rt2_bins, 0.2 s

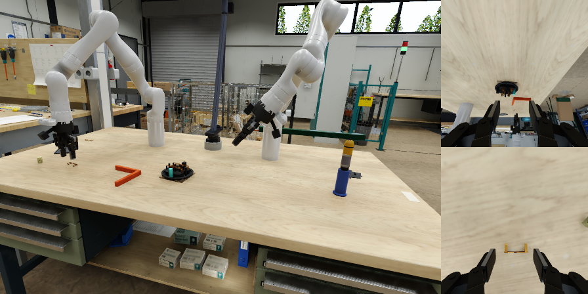R 489 -517 59, 0 0 -100, -21 -98 0, 61. L 471 236 200, 0 -62 -79, 100 0 0, 47. Camera 1278 377 410, -93 -24 -29, -26 96 3

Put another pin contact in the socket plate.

0 128 128 126 128 128 128 74 128 128 128 128 128 128 114
